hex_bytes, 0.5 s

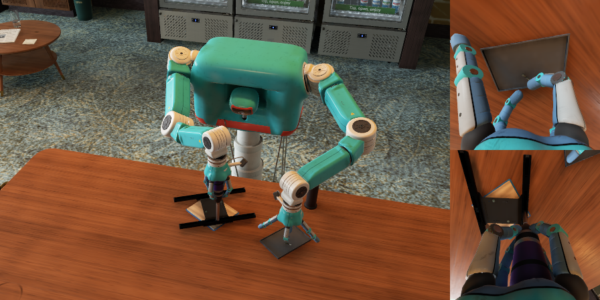R -15 1005 1158, 2 100 -1, -49 0 -87, 24, tips 0 -16 122, 18 0 122, 0 21 122, -18 0 122. L 217 1112 1071, 0 100 0, 32 0 95, 15, tips 0 14 111, 94 0 110, 0 -14 111, -95 0 110. Base. Camera 1156, 0 58 81, 100 -1 0

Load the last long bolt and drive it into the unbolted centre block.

7FF8068017F17F1748EEB800800800800800800800800800800800800800800800800800800E2A800800800800800800800800800800800800800800800
